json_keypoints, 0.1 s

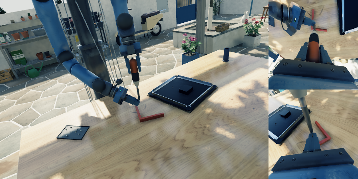R 492 30 838, 55 66 -52, 77 -63 1, 2. L 508 41 1031, 28 -11 -95, 38 93 1, 39. Base. Camera 1183 -272 1342, -80 35 -49, 47 87 -16
{"right": {"points": [426.5, -48.8, 900.4, 483.5, 36.9, 837.7, 500.5, 22.9, 838.0]}, "left": {"points": [474.2, 53.3, 1145.7, 519.3, 68.0, 1031.6, 497.0, 13.2, 1031.1]}, "base": [0.0, 0.0, 0.000]}

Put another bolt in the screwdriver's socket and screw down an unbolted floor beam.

{"right": {"points": [426.7, -48.8, 900.2, 482.8, 37.7, 837.6, 501.6, 22.2, 837.9]}, "left": {"points": [474.1, 53.3, 1146.9, 517.4, 63.5, 1032.8, 498.8, 17.7, 1032.4]}, "base": [0.0, 0.1, 0.000]}
